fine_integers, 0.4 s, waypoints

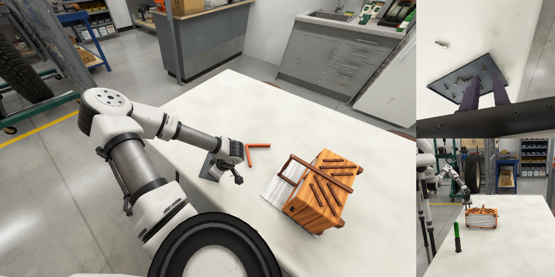R 591 13 33, 16 27 -95, -87 50 0, 22. Base. Head 5 49. Camera 247 7 662, 65 6 -76, 9 -100 0
59111,1333,3257,-14265,24743,2277,2205,0,0,0,943,8568

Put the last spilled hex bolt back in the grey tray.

59154,-184,4572,-16921,23126,2843,2203,-10,-15,-4,953,8568
